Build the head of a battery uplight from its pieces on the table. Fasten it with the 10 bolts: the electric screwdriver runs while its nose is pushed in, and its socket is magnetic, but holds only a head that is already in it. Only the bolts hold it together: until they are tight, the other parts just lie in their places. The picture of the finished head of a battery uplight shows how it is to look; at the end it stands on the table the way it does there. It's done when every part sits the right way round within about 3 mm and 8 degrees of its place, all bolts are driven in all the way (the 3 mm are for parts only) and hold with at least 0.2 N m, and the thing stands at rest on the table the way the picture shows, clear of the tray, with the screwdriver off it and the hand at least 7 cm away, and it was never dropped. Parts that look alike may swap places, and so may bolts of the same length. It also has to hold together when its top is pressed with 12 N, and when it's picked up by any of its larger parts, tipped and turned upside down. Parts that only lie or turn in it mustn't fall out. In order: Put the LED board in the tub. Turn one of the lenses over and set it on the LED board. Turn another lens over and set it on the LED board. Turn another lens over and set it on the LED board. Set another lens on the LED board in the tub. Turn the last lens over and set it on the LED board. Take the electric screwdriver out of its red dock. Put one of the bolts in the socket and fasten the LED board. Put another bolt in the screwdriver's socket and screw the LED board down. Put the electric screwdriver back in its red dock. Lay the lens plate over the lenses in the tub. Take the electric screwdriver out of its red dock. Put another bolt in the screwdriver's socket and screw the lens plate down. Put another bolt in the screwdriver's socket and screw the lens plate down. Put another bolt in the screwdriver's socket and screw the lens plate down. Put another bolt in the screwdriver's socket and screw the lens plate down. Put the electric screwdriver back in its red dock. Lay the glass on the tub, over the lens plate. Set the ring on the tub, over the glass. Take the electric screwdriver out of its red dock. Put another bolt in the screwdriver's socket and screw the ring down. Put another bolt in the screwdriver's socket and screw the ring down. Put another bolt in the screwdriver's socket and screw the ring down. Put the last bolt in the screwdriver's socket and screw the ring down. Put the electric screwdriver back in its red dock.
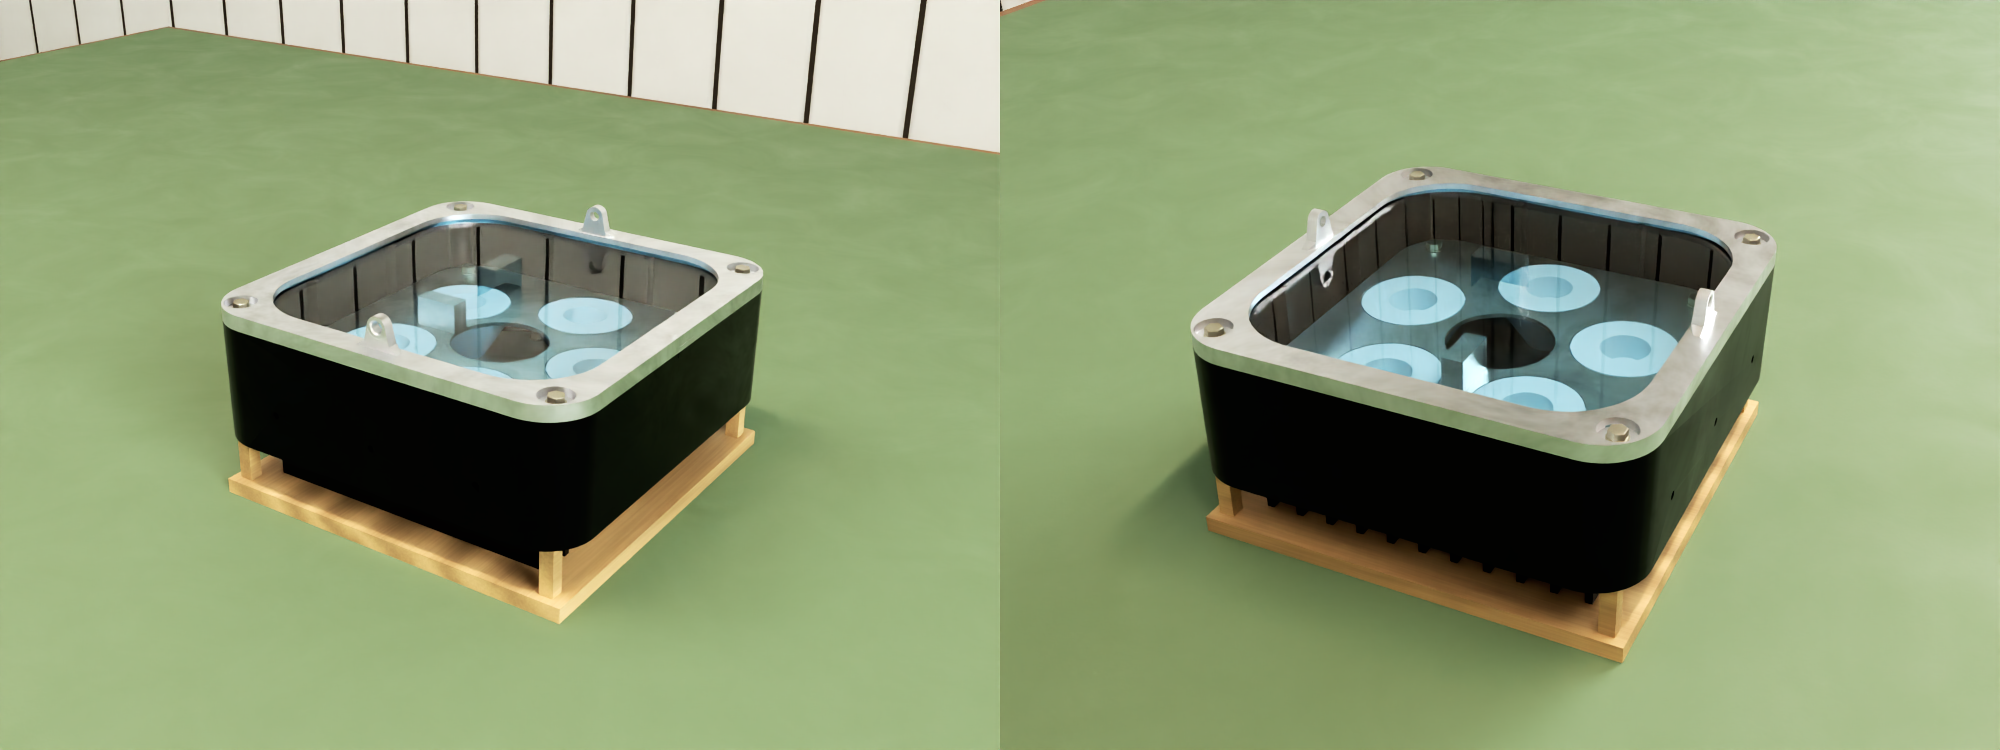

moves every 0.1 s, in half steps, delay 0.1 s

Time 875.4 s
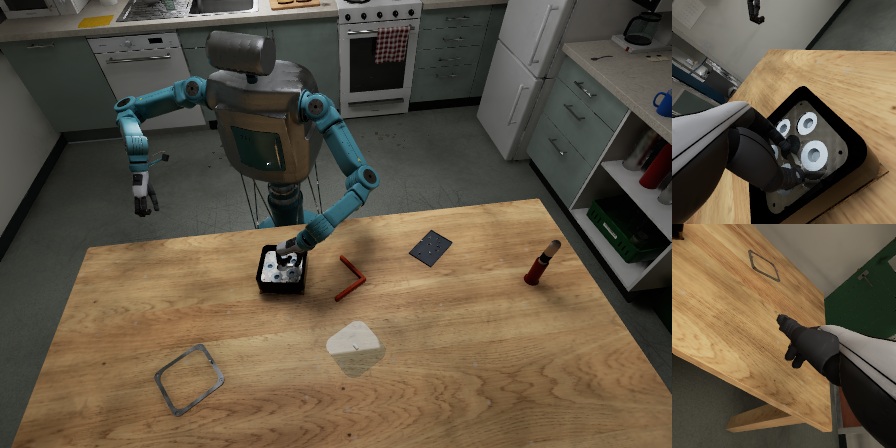C548 R325750499502600500496500400000t565596580i523580605m505584611e292707588 L453767445495600496600505497017t515476625i515432625m506457574e517728502

L500448500
L498446500e509476490
L500458500
L500474500
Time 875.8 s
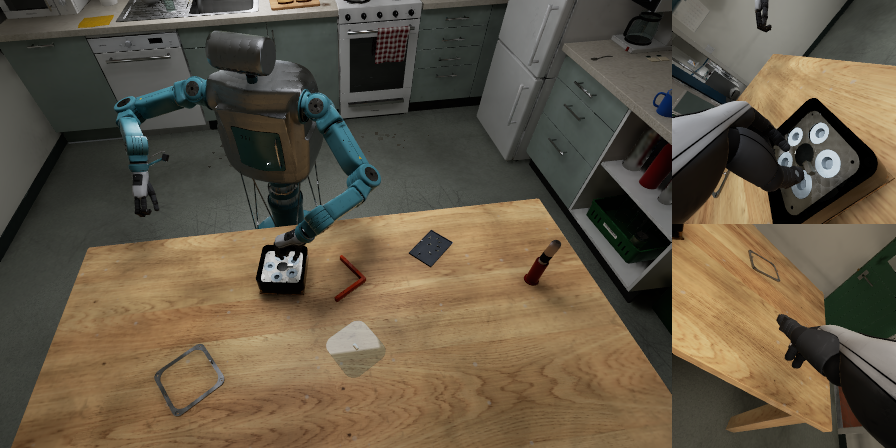C548 R325750499502600500496500400000t565596580i523580605m505584611e292707588 L453756445494600495600505497015t515474625i515432625m506457574e518724500

L500488500
hold
hold
L500500500
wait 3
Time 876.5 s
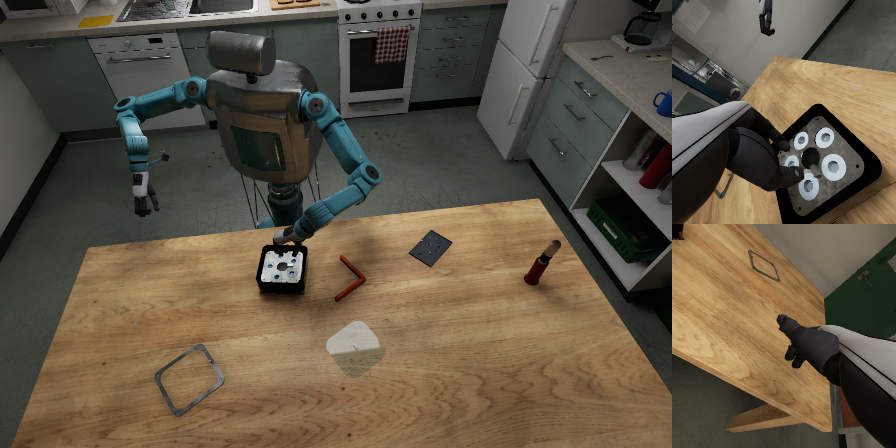C548 R325750499502600500496500400000t565596580i523580605m505584611e292707588 L453753445494600496600505497015t515474625i515432625m506457574e518722499

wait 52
Lt500497498i500502500
Lt502490492i500505501
Lt504482476i501511501
Lt505484463i502517499
Lt503493467i502515498
Lt501500480i501507499
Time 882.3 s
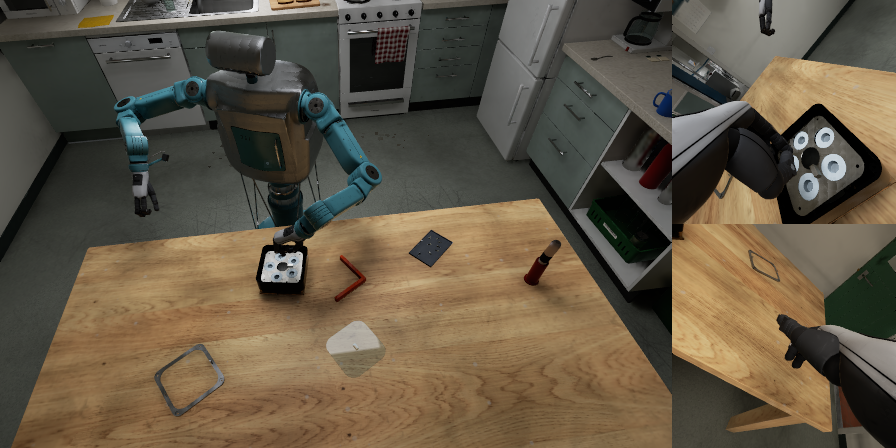C548 R325750499502600500496500400000t565596580i523580605m505584611e292707588 L453753445494600496600505497000t520455602i516442627m506457574e518722499

Li500504499
Lt500500497
hold
Lt500500498
Li500501500
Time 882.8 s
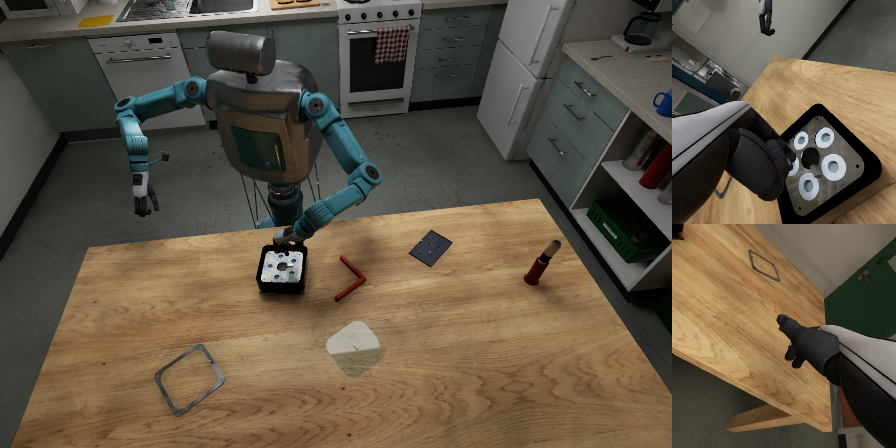C548 R325750499502600500496500400000t565596580i523580605m505584611e292707588 L453753445494600496600505497000t521455581i517451625m506457574e518722499

L497504503
L488514515501500504500
L478524528502500507500
L473530534504498509500
L470534536506500510500
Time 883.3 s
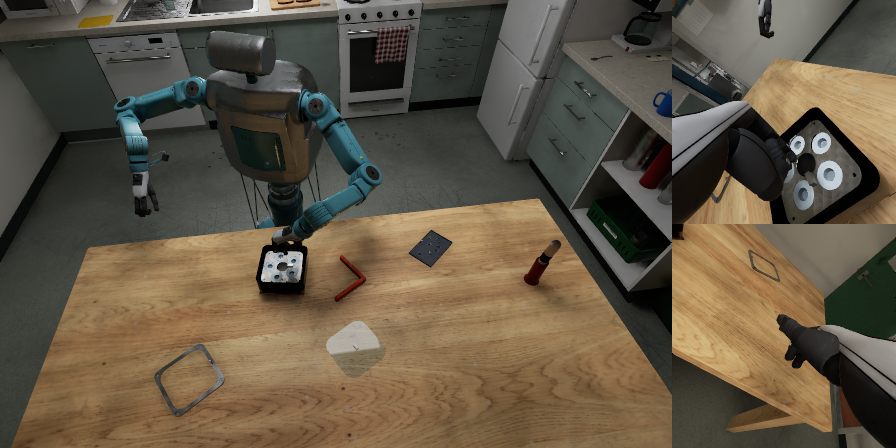C548 R325750499502600500496500400000t565596580i523580605m505584611e292707588 L451756448492600497600508497000t521455580i517452624m506457574e519725501

L473538534504500509500
L477538525502500507500
L489536512
L496532501
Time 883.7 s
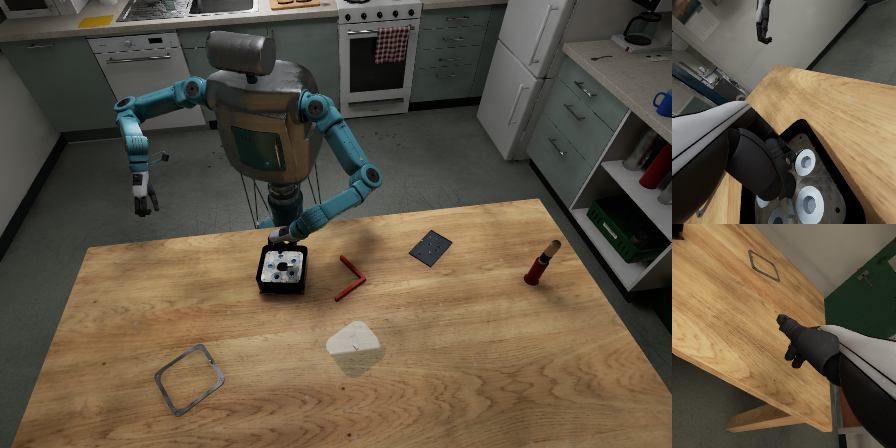C548 R325750499502600500496500400000t565596580i523580605m505584611e292707588 L445764455486599500599514498000t521455580i517452624m506457574e520730505

L498524500
L500516500
L500510500
L500506500
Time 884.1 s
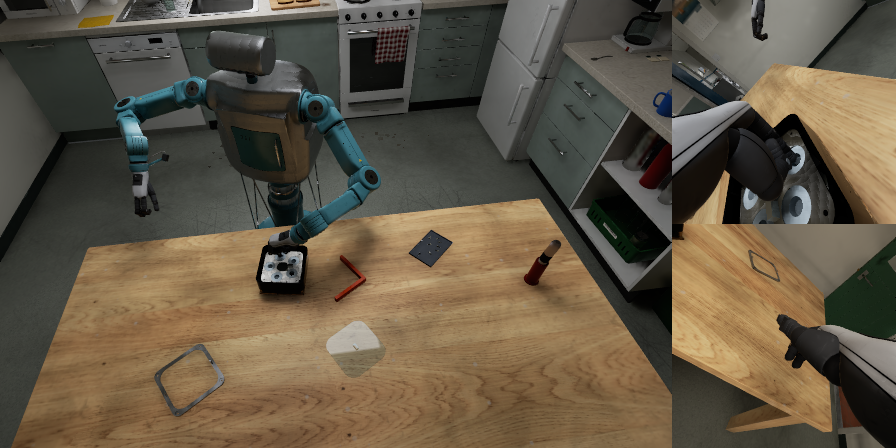C548 R325750499502600500496500400000t565596580i523580605m505584611e292707588 L444769455486599500599514498000t521455580i517452624m506457574e519732506

L499502498
hold
L497500495
hold
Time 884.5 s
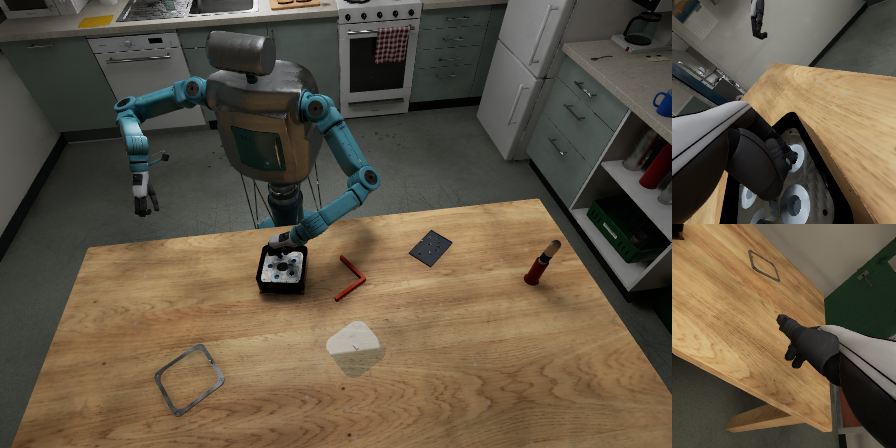C548 R325750499502600500496500400000t565596580i523580605m505584611e292707588 L444770455485599500599515498000t521455580i517452624m506457574e518732506

L500500498
L502500499
L504500499
L506500501
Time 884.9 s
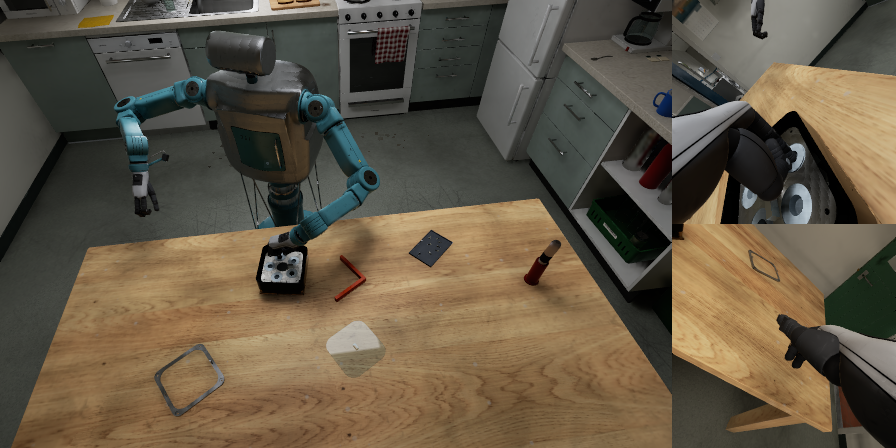C548 R325750499502600500496500400000t565596580i523580605m505584611e292707588 L444770454485599500599515498000t521455580i517452624m506457574e518732506

L503500505
L500500506
L499500506
L497500503
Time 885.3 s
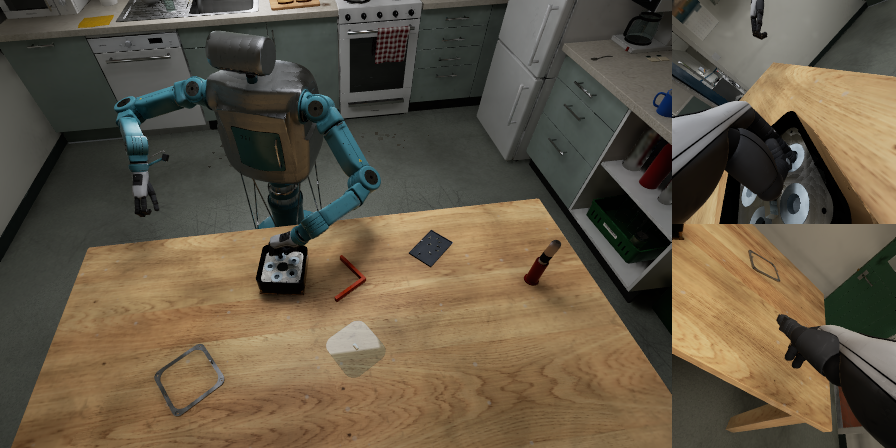C548 R325750499502600500496500400000t565596580i523580605m505584611e292707588 L445770455486599500599514498000t521455580i517452625m506457574e519732506

L496498501
L494498499
L495500497
L497502495
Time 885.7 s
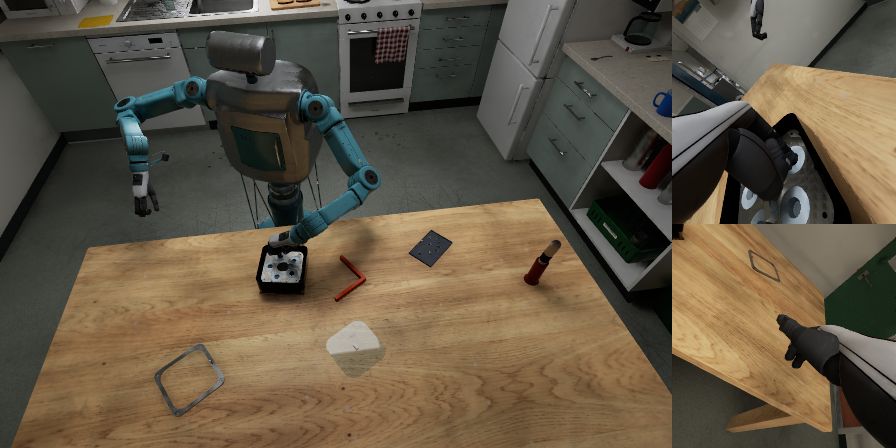C548 R325750499502600500496500400000t565596580i523580605m505584611e292707588 L444770455485599500599514498000t521455580i517452624m506457574e518732506

L501500496
L502500499
L504500501
hold
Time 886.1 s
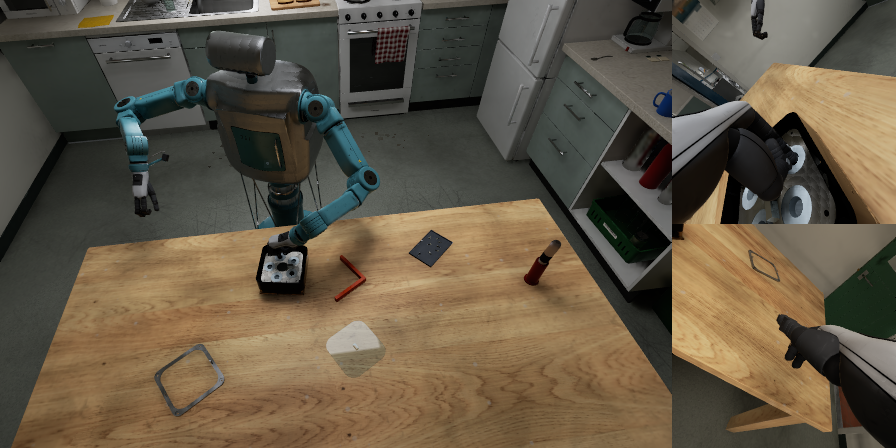C548 R325750499502600500496500400000t565596580i523580605m505584611e292707588 L444770455486599500599514498000t521455580i517453624m506457574e518732506

hold
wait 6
L502498500
L502496500
L501486502
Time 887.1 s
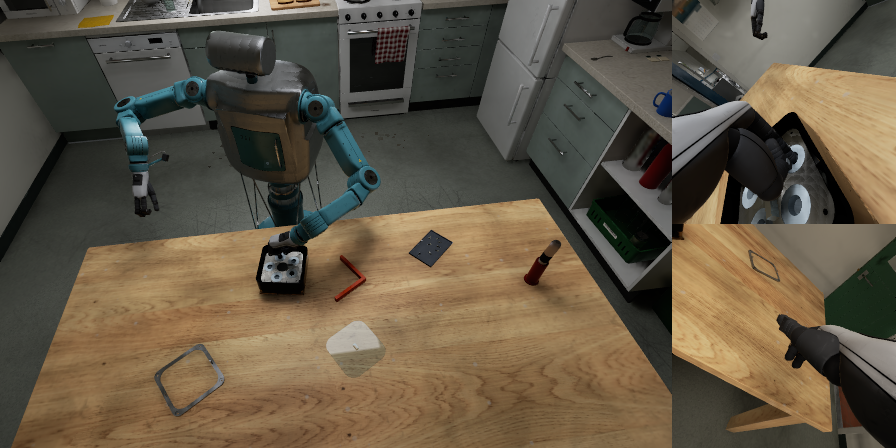C548 R325750499502600500496500400000t565596580i523580605m505584611e292707588 L444769455486599500599514498000t521455580i517452624m506457574e518732506

L500472502
L500460500
L500450500
L500452500
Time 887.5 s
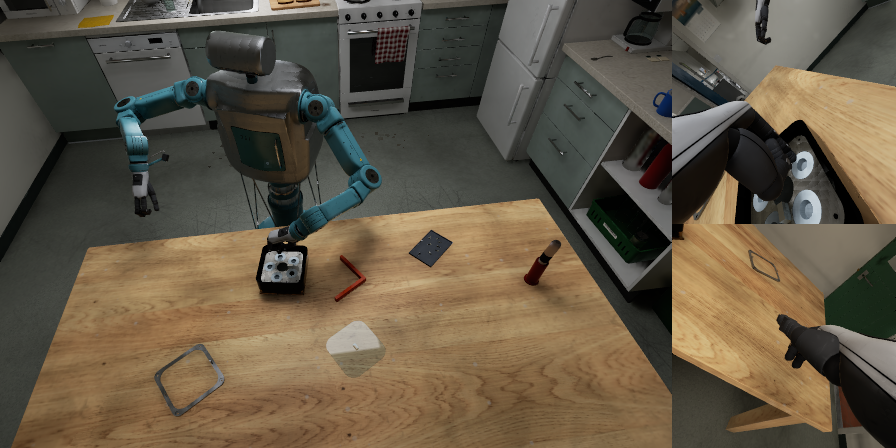C548 R325750499502600500496500400000t565596580i523580605m505584611e292707588 L444763455485599500599515498000t521455580i517452624m506457574e519730505

L500464500
L500480500
L500492500
hold
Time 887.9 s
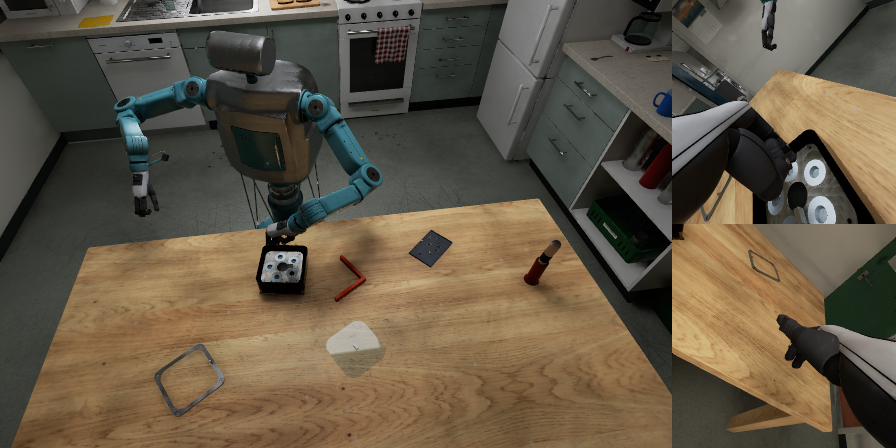C548 R325750499502600500496500400000t565596580i523580605m505584611e292707588 L444756455486599500599514498000t521455580i517452624m506457574e520728504

hold
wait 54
L505502497
L518512492502500500500
L535522486
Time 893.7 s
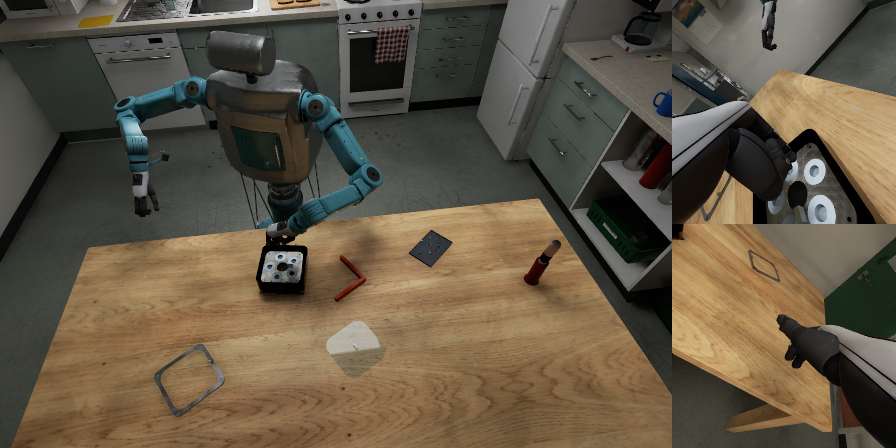C548 R325750499502600500496500400000t565596580i523580605m505584611e292707588 L445756455485599500599515498000t521455580i517452624m506457574e520728504

L549528479
L549532478
L537534485
L520532493
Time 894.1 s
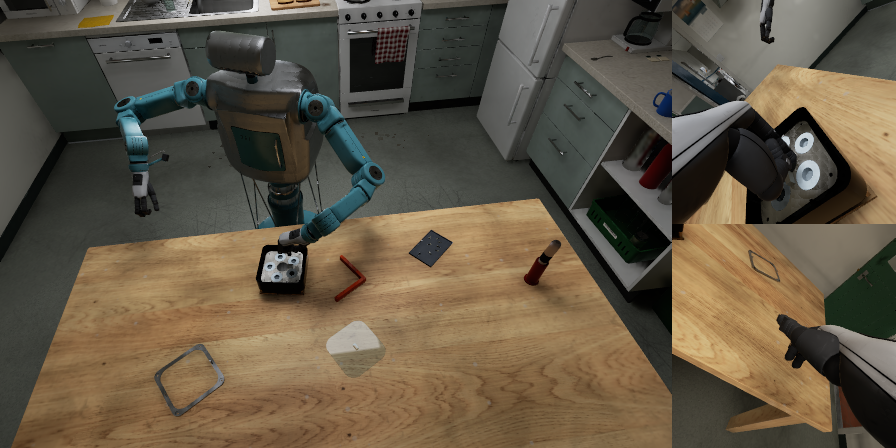C548 R325750499502600500496500400000t565596580i523580605m505584611e292707588 L455763451485599501599515498000t521455580i517452624m506457574e522728505

L509528496
L502524499
L500518500
L500514500
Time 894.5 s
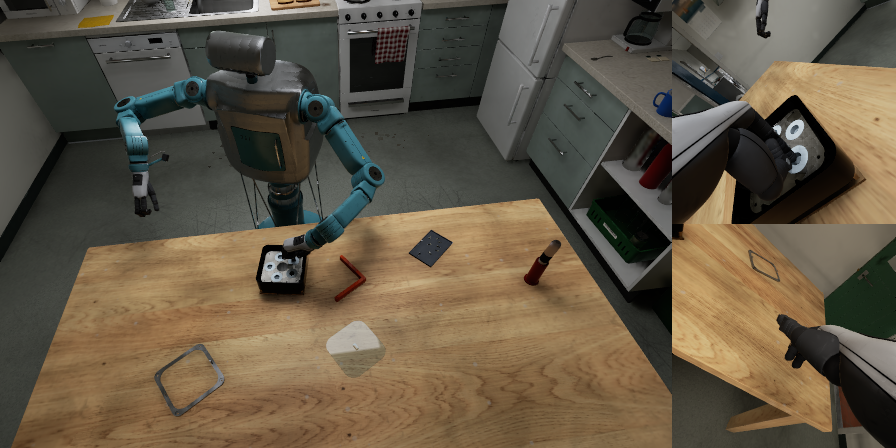C548 R325750499502600500496500400000t565596580i523580605m505584611e292707588 L456769450485599501599515498000t521455580i517452624m506457574e522729507

L501506502
L503502503
L504500501
L504500501
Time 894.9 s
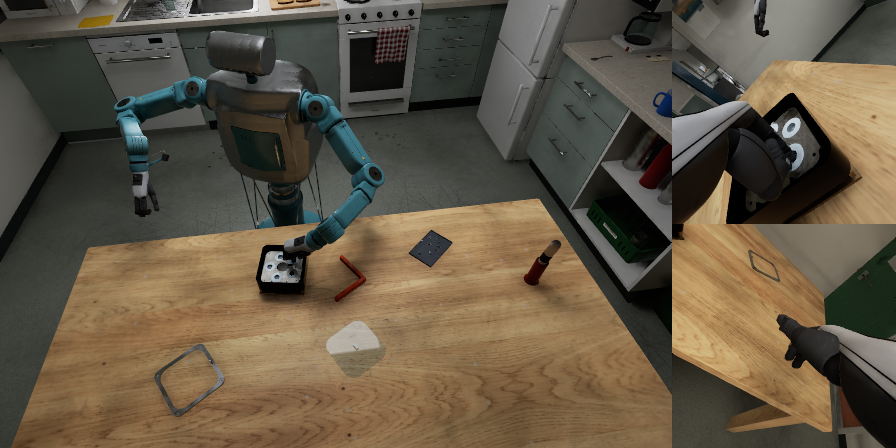C548 R325750499502600500496500400000t565596580i523580605m505584611e292707588 L457770450485599501599515498000t521455580i517452625m506457574e522730507

L504500501
L501500502
L499502504
L497502503
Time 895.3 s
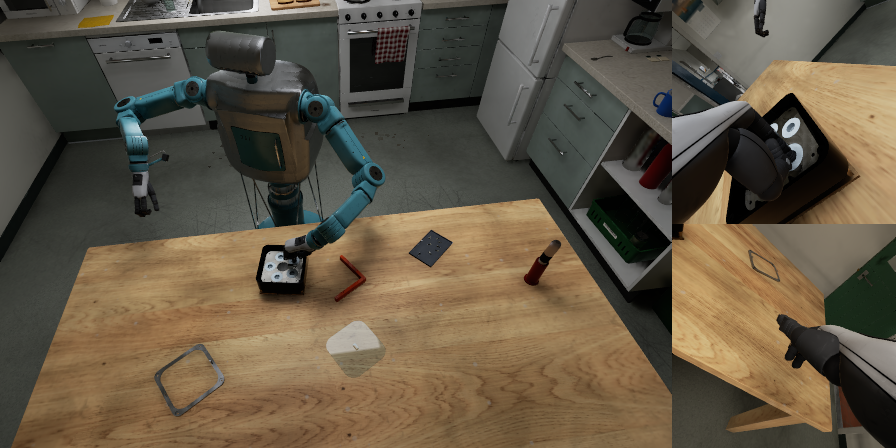C548 R325750499502600500496500400000t565596580i523580605m505584611e292707588 L457770451485599501599515498000t521455580i517452625m506457574e522730508

L496500499
L495498497
L497500497
L501500496
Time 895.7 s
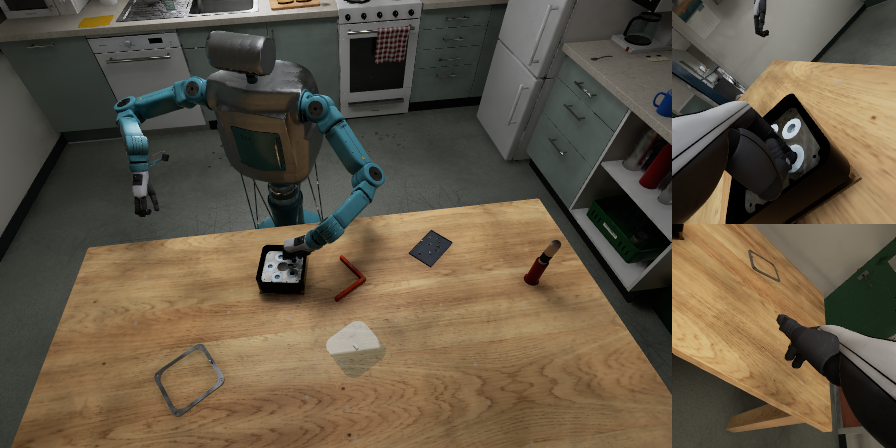C548 R325750499502600500496500400000t565596580i523580605m505584611e292707588 L456770451485599501599515498000t521455580i517452625m506457574e522730507

L503500495
L503500497
L504500501
L503500503
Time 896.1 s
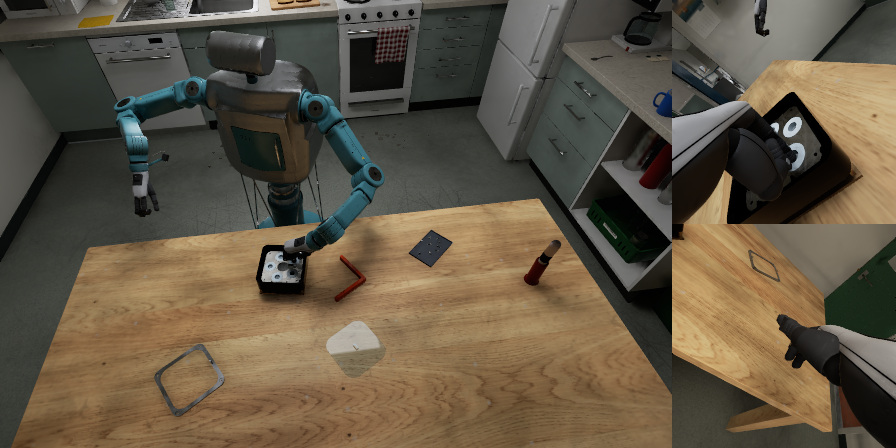C548 R325750499502600500496500400000t565596580i523580605m505584611e292707588 L457770450485599501599515498000t521455580i517452625m506457574e522730507

hold
L500500502
L498500501
L496500501
hold
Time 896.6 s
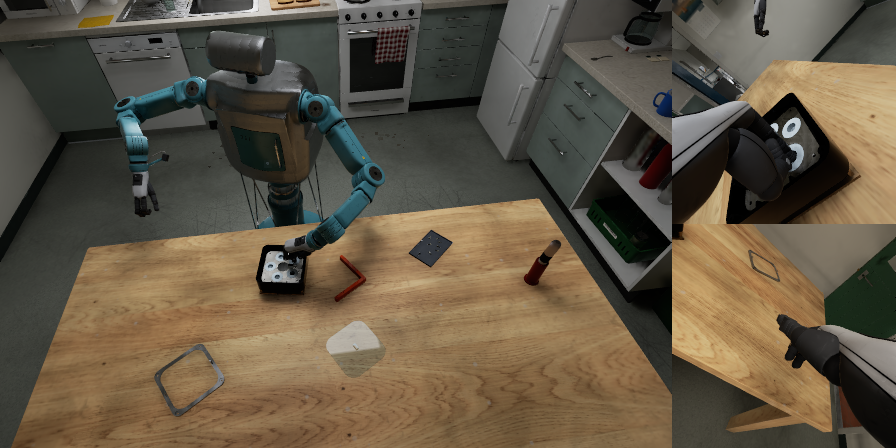C548 R325750499502600500496500400000t565596580i523580605m505584611e292707588 L457770450485599501599515498000t521455580i517452625m506457574e522730507

hold
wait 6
L500496498
L502486499
L502474500
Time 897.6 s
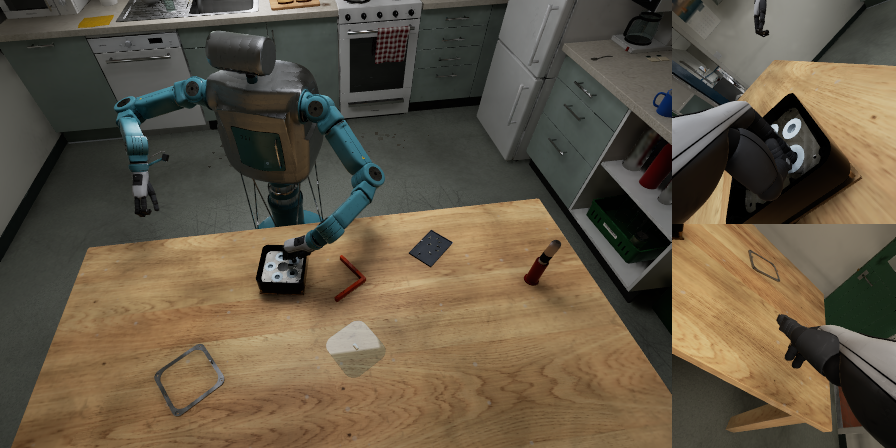C548 R325750499502600500496500400000t565596580i523580605m505584611e292707588 L457770450485599501599515498000t521455580i517452625m506457574e522730507

L500460500
L500448500
L499450498
L499464498
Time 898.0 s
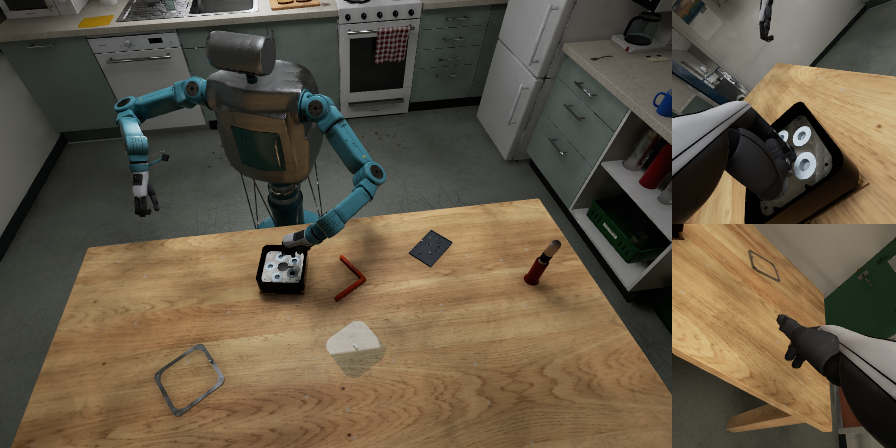C548 R325750499502600500496500400000t565596580i523580605m505584611e292707588 L457761450485599500599515498000t521455580i517452625m506457574e523727506

L500480500
L500492500
hold
hold
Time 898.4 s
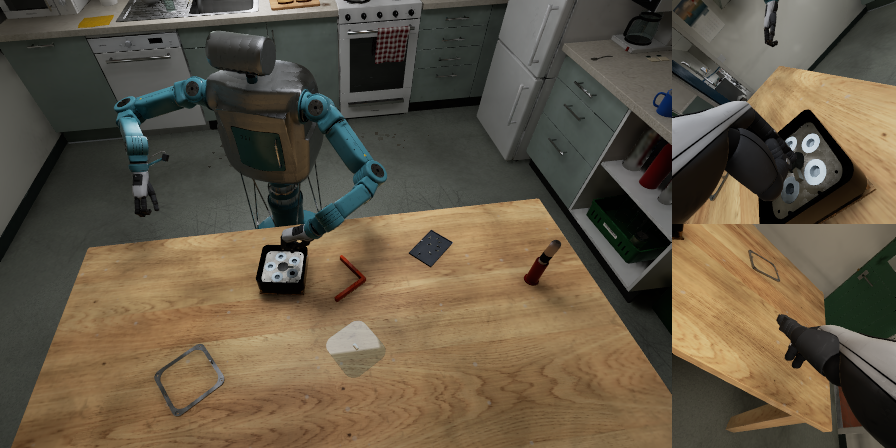C548 R325750499502600500496500400000t565596580i523580605m505584611e292707588 L457756450485599501599515498000t521455580i517452625m506457574e523725505

hold
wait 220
Lt502499501i500499500
Lt510491506i500492500m500498507
Lt524477511i502479495m499489521
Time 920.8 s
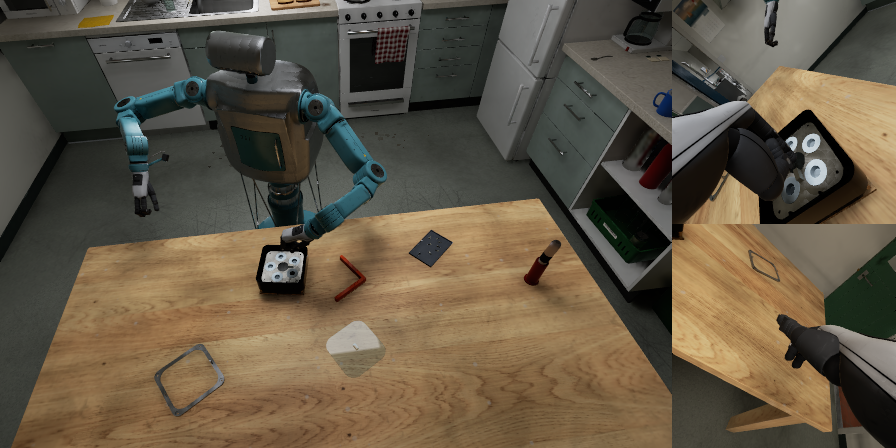C548 R325750499502600500496500400000t565596580i523580605m505584611e292707588 L457756450485599501599515498000t522455581i517452624m506457574e523725505

Lt533466507i505472485m499476529
Lt532461494i504475482m499468527
Lt521469486i504485487m500471516
Lt508482488i502493494
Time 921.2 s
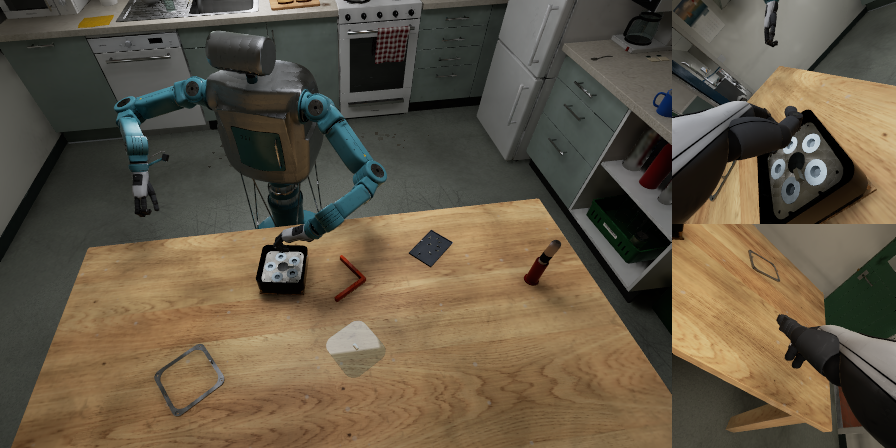C548 R325750499502600500496500400000t565596580i523580605m505584611e292707588 L457756450485599501599515498000t562416588i521424608m505430607e523725505

Lt501493495m500491502
Lt498498499
hold
Lt499500500
hold
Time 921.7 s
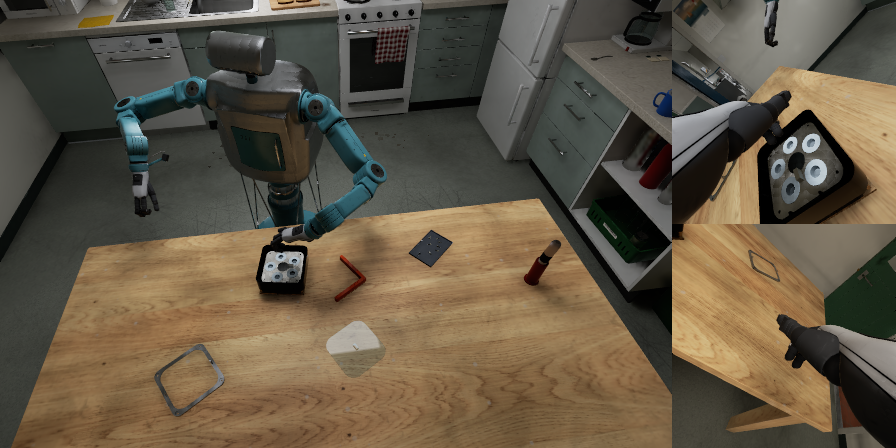C548 R325750499502600500496500400000t565596580i523580605m505584611e292707588 L457756450485599501599515498000t564404580i523420605m505416611e523725505

L502490500
L502476500
L501454502
L500434502
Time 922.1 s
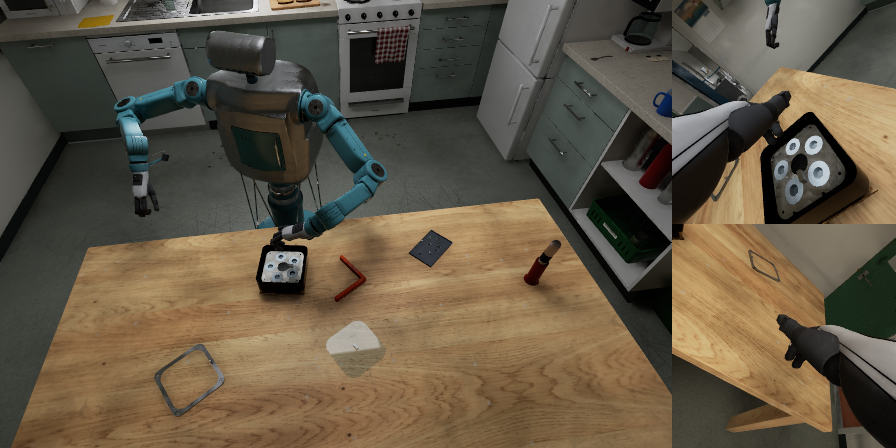C548 R325750499502600500496500400000t565596580i523580605m505584611e292707588 L457753450485599501599515498000t564405580i523420605m505416611e524724504

L500420502
L502412500e503462480
L502412499
L499416498
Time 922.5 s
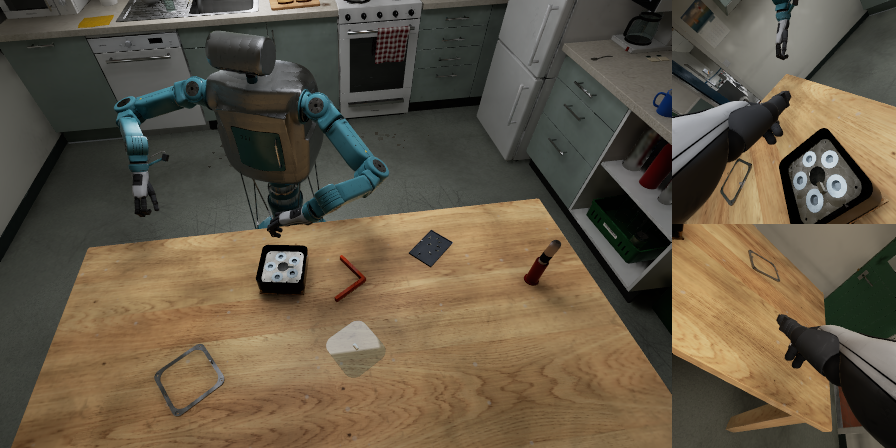C548 R325750499502600500496500400000t565596580i523580605m505584611e292707588 L457735450485599500599515498000t564405580i523420605m505416611e524718501

L496434499
L498454500
L500476498
L500490498
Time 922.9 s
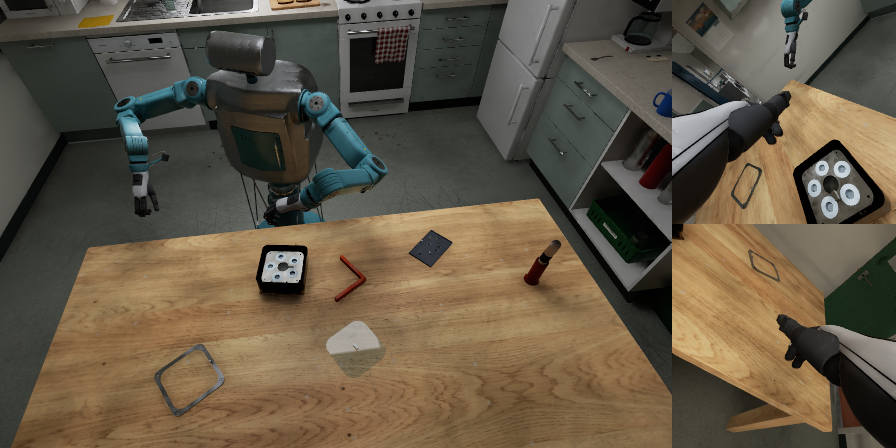C548 R325750499502600500496500400000t565596580i523580605m505584611e292707588 L457722450485599500599515498000t564405580i523420605m505416611e522712497

hold
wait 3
B500501500
B501506502
B501512505
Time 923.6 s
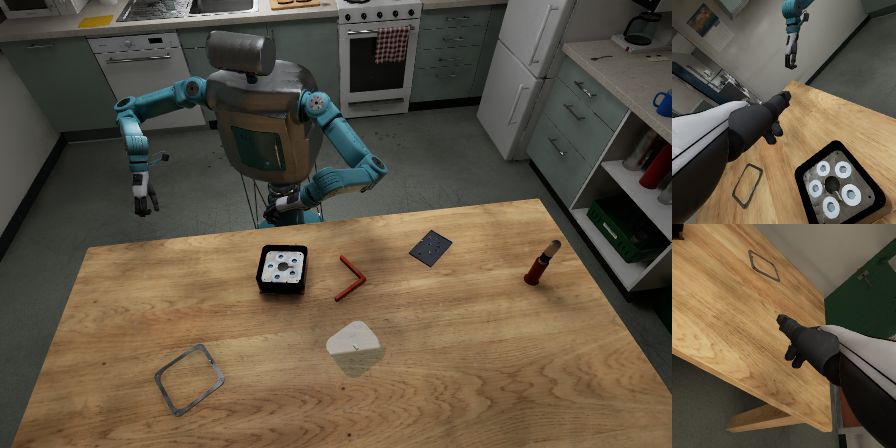C548 R325750499502600500496500400000t565596580i523580605m505584611e292707588 L457721450485599501599515498000t564405580i523420605m505416611e522712496

B502519507
B502526509
B503532512
B503538514
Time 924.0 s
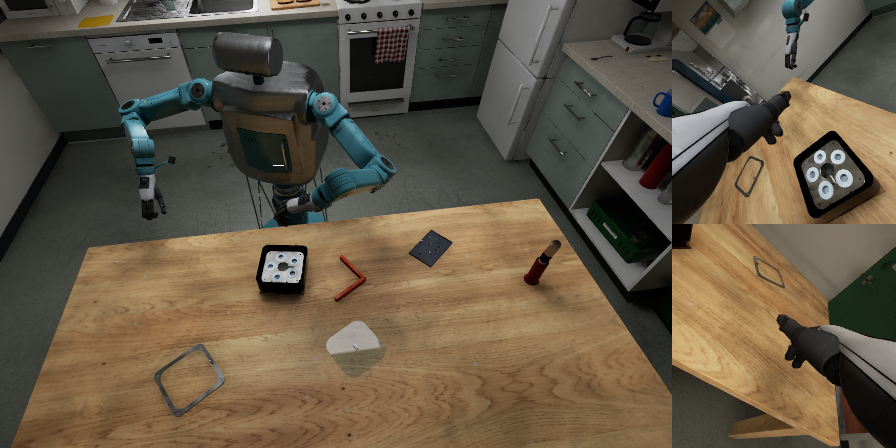C548 R334750494502600500498500400000t565596580i523580605m505584611e300707582 L467721448485599500599515500000t564405580i523420605m505416611e532712495

B504544516
B504549518
B505553520
B505557521
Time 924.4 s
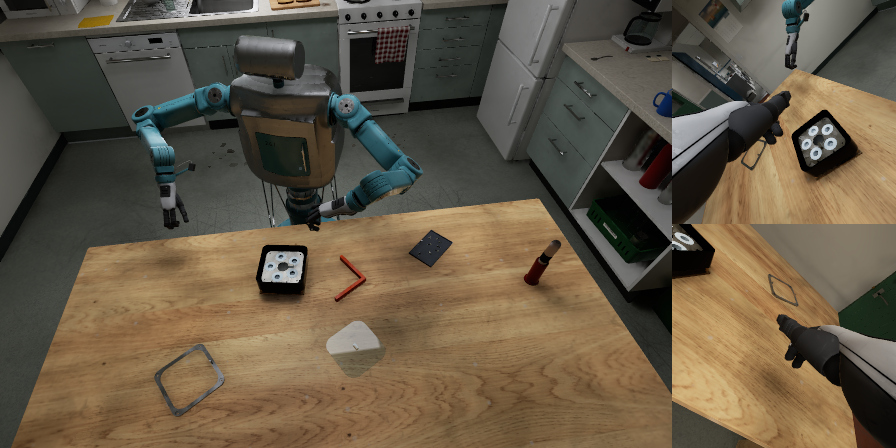C548 R357750482502600500503500400000t565596580i523580605m505584611e318707569 L492721443485599500599515505000t564405580i523420605m505416611e554712493

B505560523
B505563524
B505566525
B505569525
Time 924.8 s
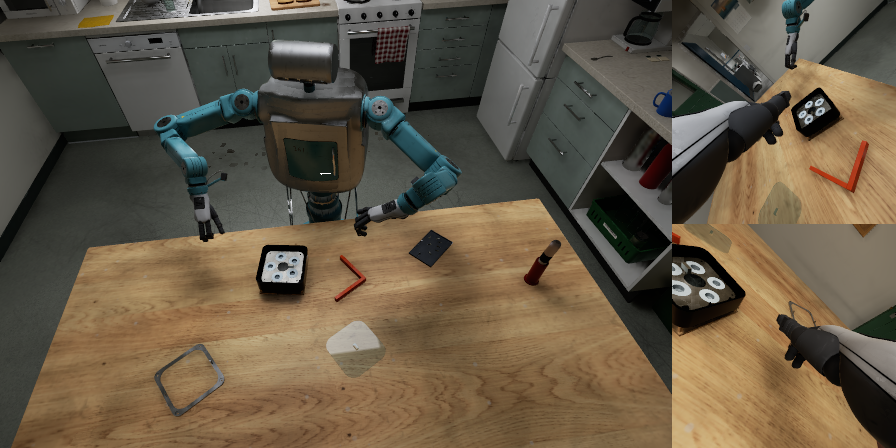C548 R391750468502600500510500401000t565596580i523580605m505584611e346707551 L528721438485599498598515512000t564405580i523420605m505416611e586712493

B505570526
B506570526
R500500500 L500500502 B506569526
B505569525
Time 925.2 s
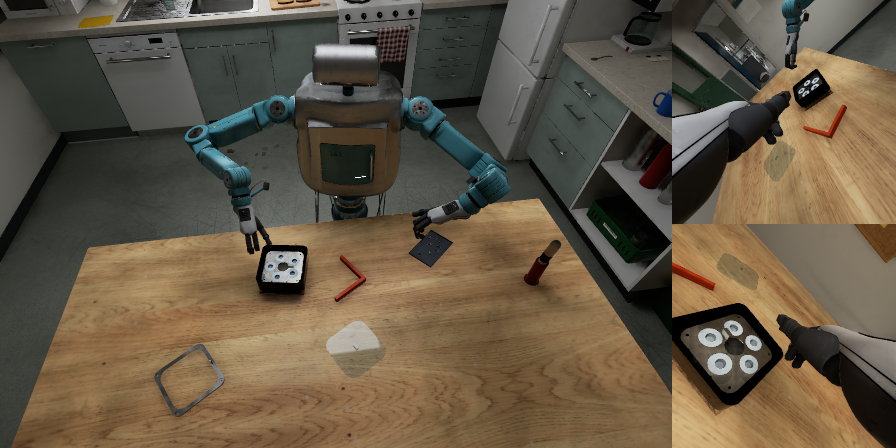C548 R430750454502600500518500402000t565596580i523580605m505584611e379707534 L570721435485599497597515520000t564405580i523420605m505416611e623712495

B505567525
B505565524
B505563523
B505560522
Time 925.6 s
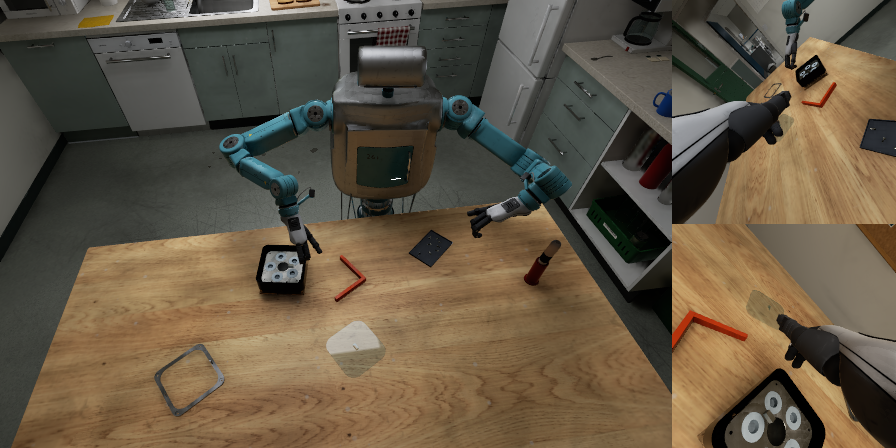C548 R470750444502600500526500403000t565596580i523580605m505584611e412707519 L610721436486599496595515527000t564405580i523420605m505416611e659712500

B505555521
B504551519
B504546517
B504541516
